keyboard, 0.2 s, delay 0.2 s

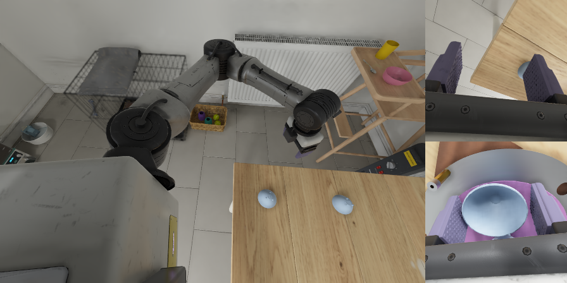R 243 587 -712, -11 99 -12, -77 -1 64, 76. L 272 467 262, 17 99 3, 25 -1 -97, 76. Base. Camera 626, 0 87 50, 100 0 0

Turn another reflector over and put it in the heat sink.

R> r7 w1 L> d21 f16 s26 e3 z12
